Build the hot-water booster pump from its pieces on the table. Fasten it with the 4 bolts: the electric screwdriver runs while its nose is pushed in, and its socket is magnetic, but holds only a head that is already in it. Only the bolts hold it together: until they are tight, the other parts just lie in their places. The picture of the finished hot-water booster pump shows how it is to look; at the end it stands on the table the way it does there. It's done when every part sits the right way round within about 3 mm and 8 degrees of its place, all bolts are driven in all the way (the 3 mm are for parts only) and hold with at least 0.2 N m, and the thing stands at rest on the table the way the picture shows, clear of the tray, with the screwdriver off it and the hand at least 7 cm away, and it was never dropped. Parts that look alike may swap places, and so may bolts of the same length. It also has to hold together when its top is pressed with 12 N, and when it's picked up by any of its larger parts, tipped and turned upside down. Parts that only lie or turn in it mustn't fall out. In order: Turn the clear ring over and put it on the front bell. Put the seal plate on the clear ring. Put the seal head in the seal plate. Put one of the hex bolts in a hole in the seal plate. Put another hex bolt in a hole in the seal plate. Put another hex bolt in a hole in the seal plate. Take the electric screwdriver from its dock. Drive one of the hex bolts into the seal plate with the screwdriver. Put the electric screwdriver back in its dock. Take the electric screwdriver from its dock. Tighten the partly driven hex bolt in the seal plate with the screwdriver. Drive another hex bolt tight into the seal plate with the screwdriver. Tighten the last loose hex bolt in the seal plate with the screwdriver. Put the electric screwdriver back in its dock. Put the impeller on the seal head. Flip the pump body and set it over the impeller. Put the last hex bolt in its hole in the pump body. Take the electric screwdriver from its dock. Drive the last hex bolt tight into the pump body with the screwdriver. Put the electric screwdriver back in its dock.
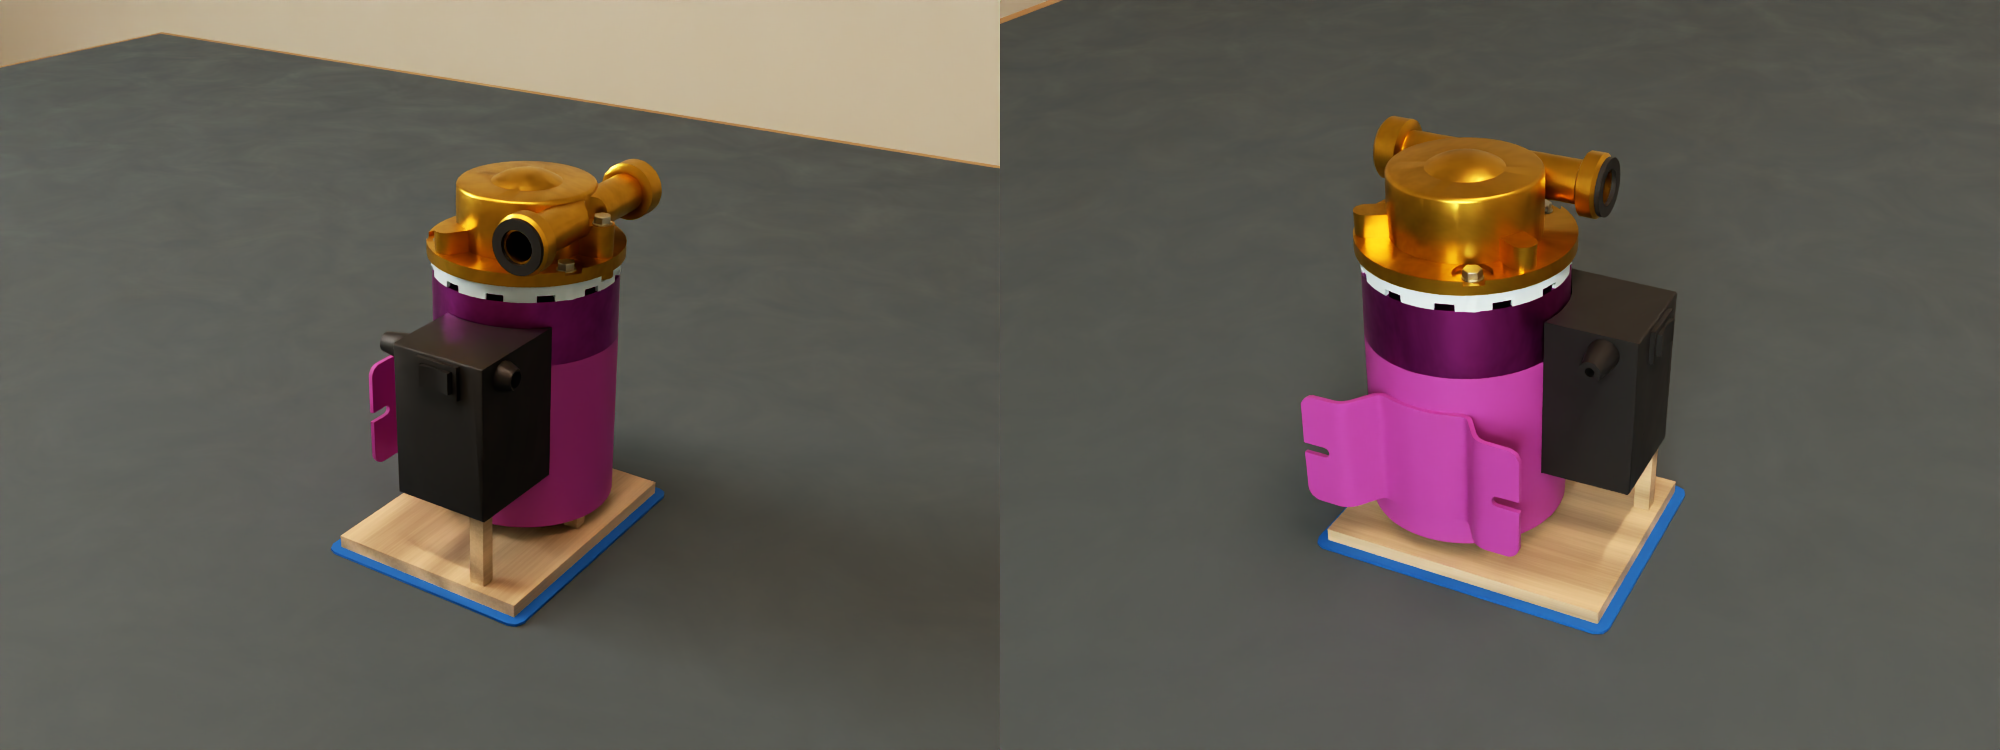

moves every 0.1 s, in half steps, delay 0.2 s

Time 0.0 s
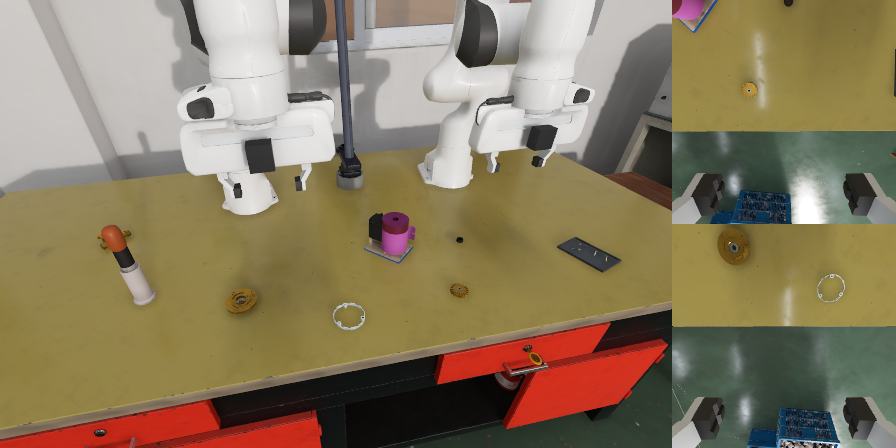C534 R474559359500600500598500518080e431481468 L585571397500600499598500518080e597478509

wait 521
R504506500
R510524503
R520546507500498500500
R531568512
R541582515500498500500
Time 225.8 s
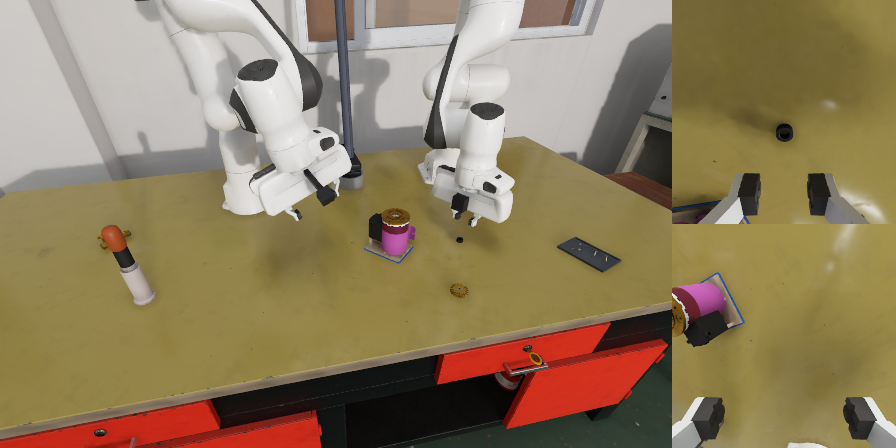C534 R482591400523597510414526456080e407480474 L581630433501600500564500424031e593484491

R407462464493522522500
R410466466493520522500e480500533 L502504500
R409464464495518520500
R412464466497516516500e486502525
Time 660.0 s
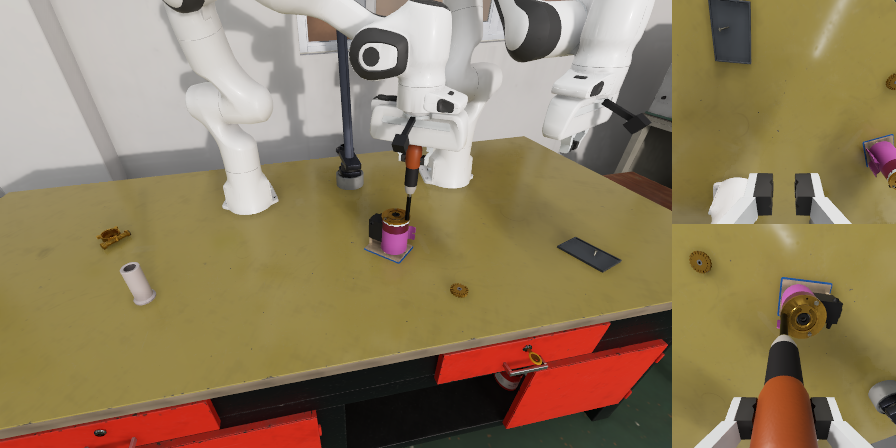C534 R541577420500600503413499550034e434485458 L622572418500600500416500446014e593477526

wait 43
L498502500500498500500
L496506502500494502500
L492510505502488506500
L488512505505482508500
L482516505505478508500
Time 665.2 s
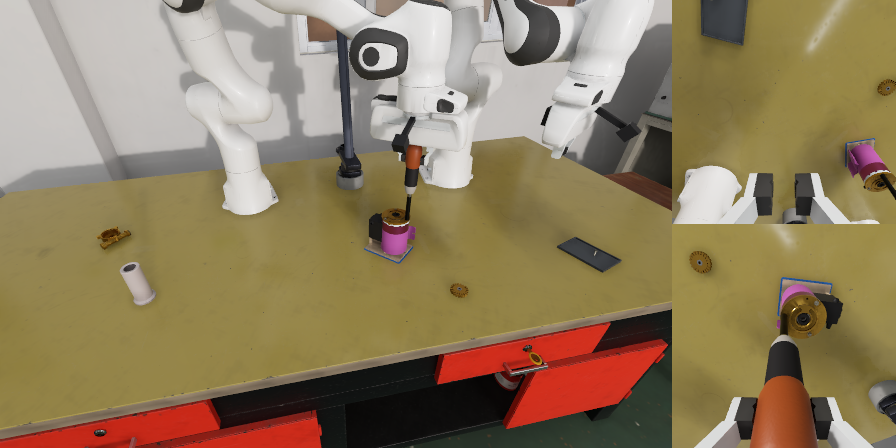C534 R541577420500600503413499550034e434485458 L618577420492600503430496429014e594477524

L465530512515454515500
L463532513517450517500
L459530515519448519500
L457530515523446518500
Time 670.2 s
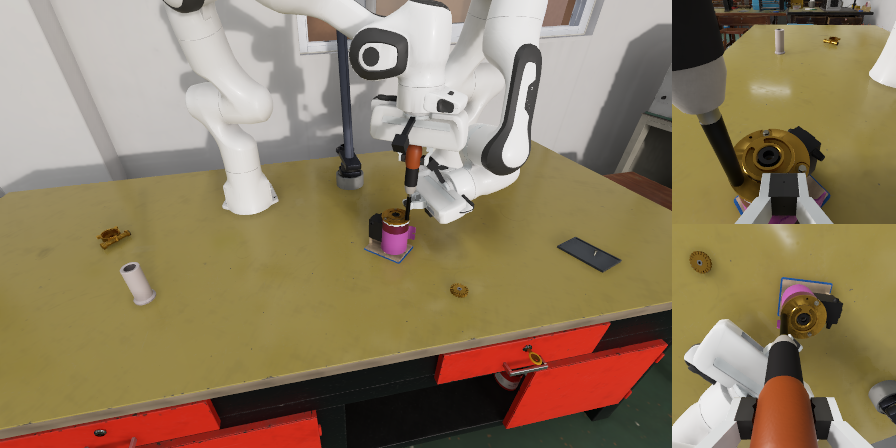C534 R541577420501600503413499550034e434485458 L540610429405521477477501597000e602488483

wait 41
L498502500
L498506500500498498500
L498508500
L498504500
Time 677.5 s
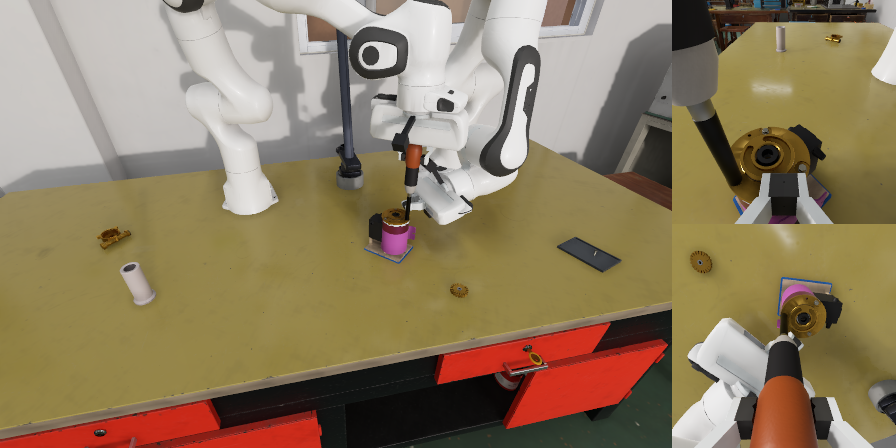C534 R541576420501600503413499550034e434485459 L539611429405522476476501597000e601488483

R498498498 L500504500
L500504500
hold
R500504498 L500504500
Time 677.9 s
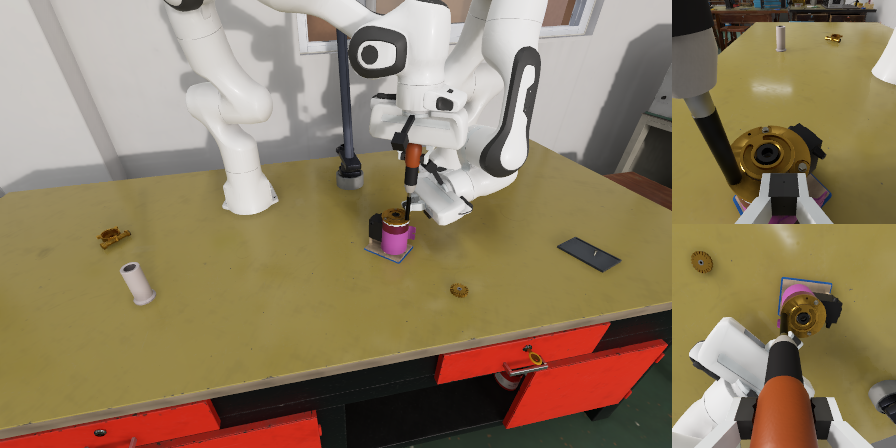C534 R540576420501600502413500550034e434485459 L540611429405522476476501597000e602489482

R500512500
R500514500 L500504500
hold
hold
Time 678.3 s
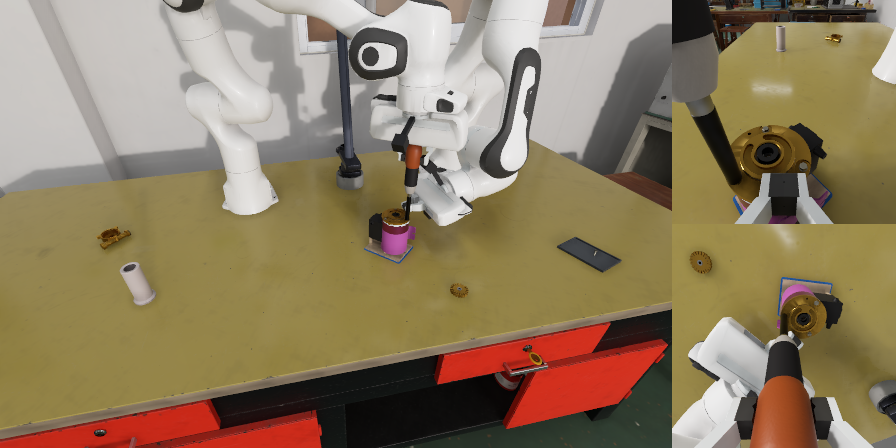C534 R541577420501600502413499549034e434485458 L539611429405522476476501597000e602489482

hold
hold
hold
hold
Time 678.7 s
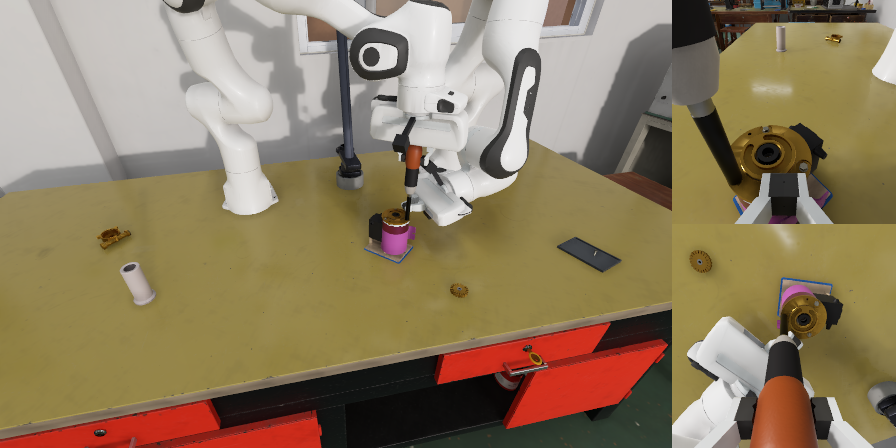C534 R541577420500600502413499549034e434485458 L539612429405521476476501597000e602489481

hold
hold
hold
R498506500
R498502500
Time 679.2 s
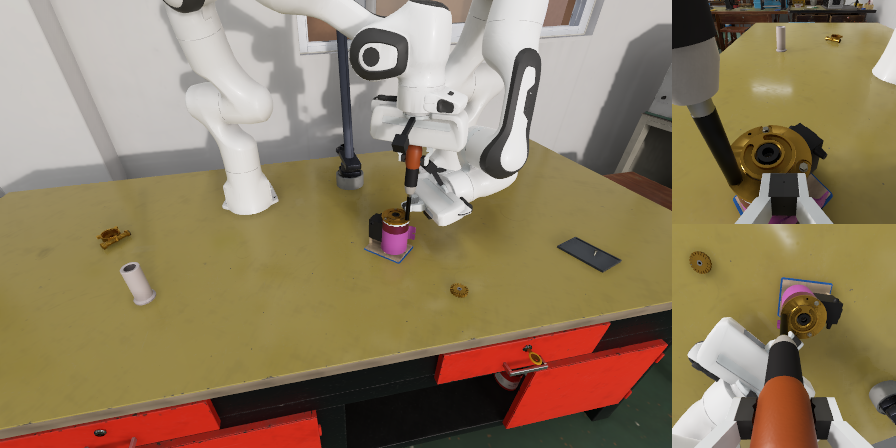C534 R541577420500600502413499550034e434485458 L539612429405521476476501597000e602489481

R498500500
R498498500
hold
hold
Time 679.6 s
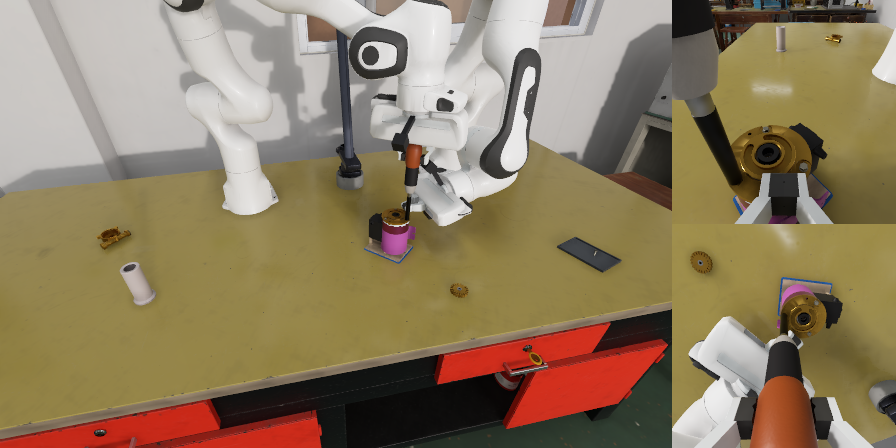C534 R541576420501600502413500550034e434485459 L539612429405521476476501597000e602489481

R498500500
R498502500 L500502500
R498508500 L500498500
R498516498 L500496500
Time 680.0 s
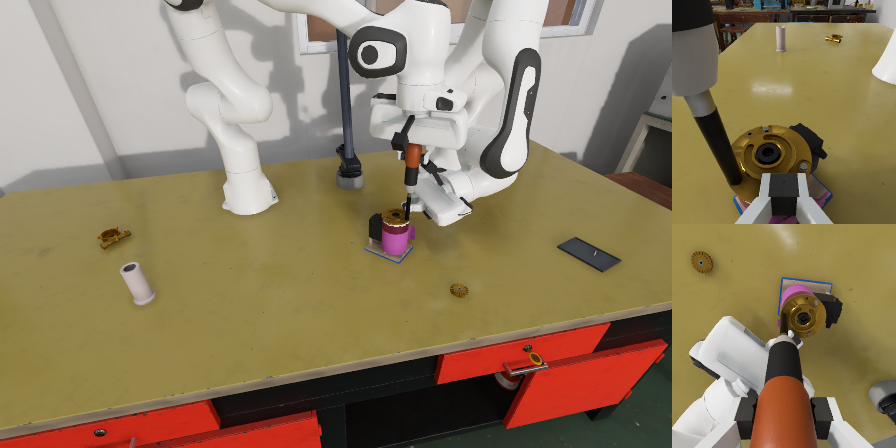C534 R540576420501600502413500550034e434484460 L539612429405522476476501597000e602489481

R498514498 L500496500
hold
hold
hold
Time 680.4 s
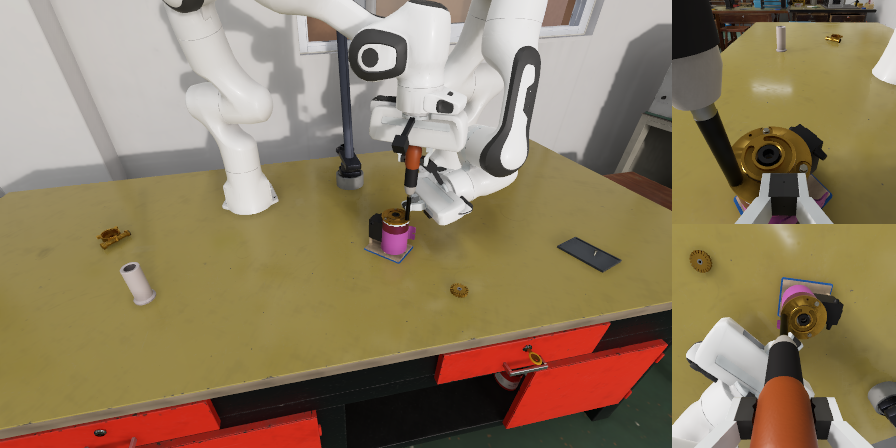C534 R541577420501600503413499549034e434485458 L539611429405522476476501597000e601489482

hold
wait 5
R498506500
R498504500
R498500500
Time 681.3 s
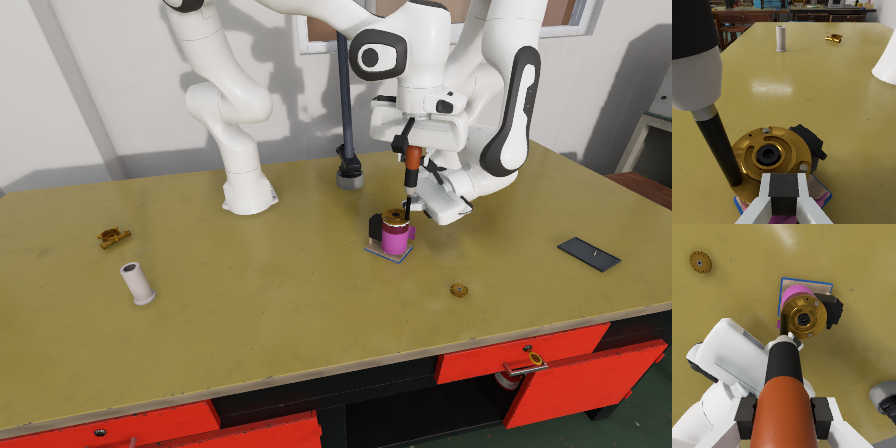C534 R541577420501600502413499550034e434485459 L539611429405522476476501597000e601489482

R498496500
hold
hold
L500504500
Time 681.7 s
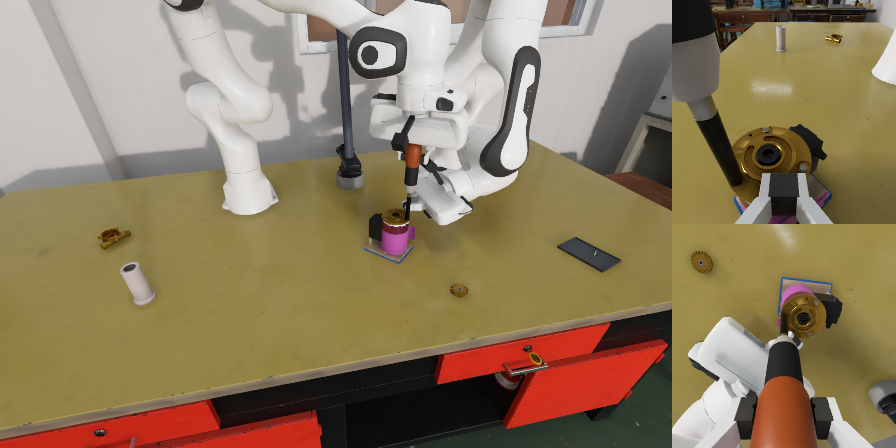C534 R540576420501600502413500550034e434485459 L539611429405522476476501597000e601489482

L500506500
R498508500
R498514500 L498504502
R498514500
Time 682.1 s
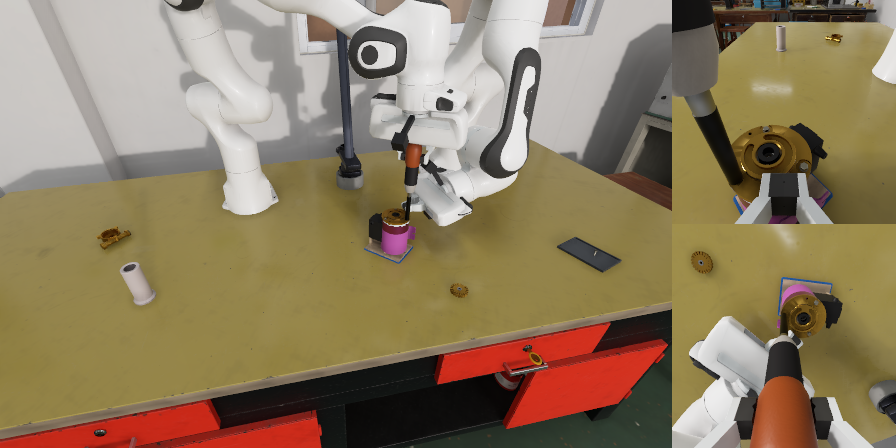C534 R540576420501600502413500550034e434485459 L539611429405522476476501597000e602489482

hold
hold
hold
hold
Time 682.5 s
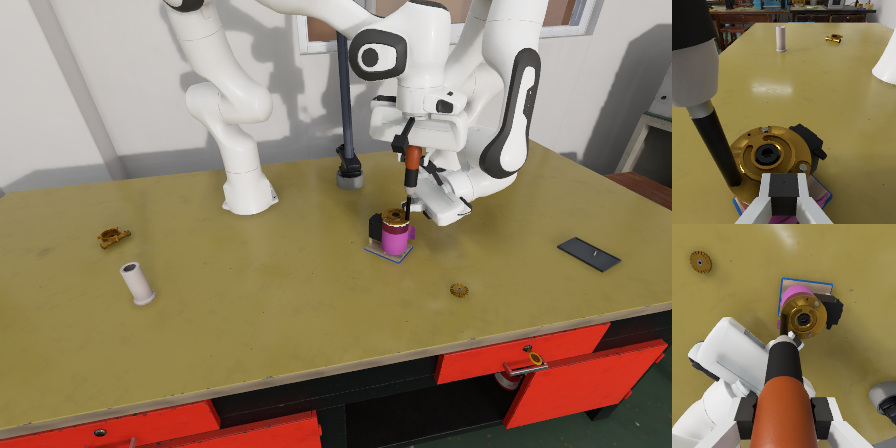C534 R541577420501600502413500550034e434485459 L539612429405521476476501597000e602489481

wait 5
R498506500
R500502498
R500498498
R500498498
hold
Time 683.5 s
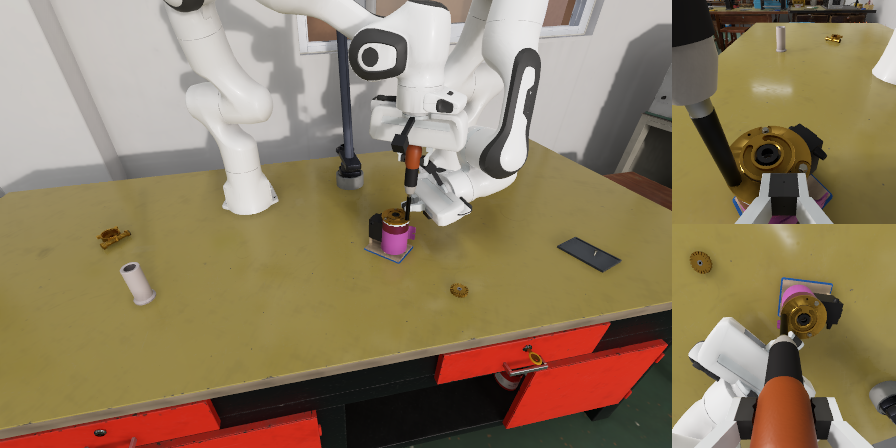C534 R541576420501600503413499550034e434485459 L539612429405521476476501597000e602489481

hold
L500502502
L502500502
R498508500 L502498502
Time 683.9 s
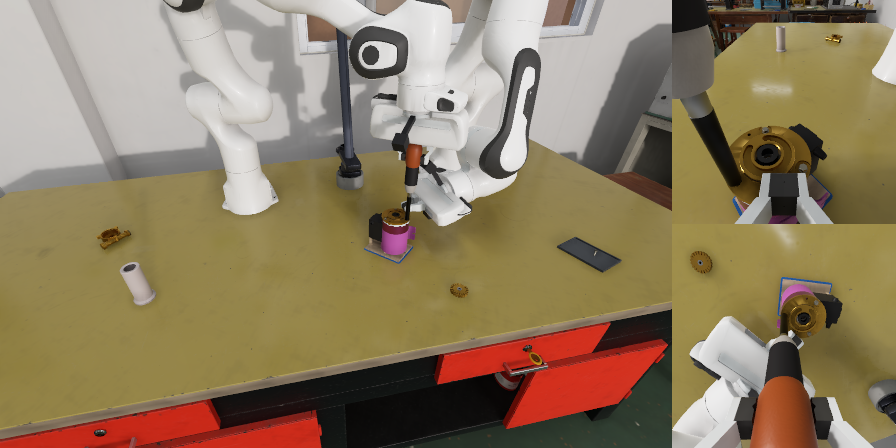C534 R541576420501600503413499550034e434485459 L539611429405522476476501597000e602489482

R498516500 L502494500
R498516500
hold
L500500500
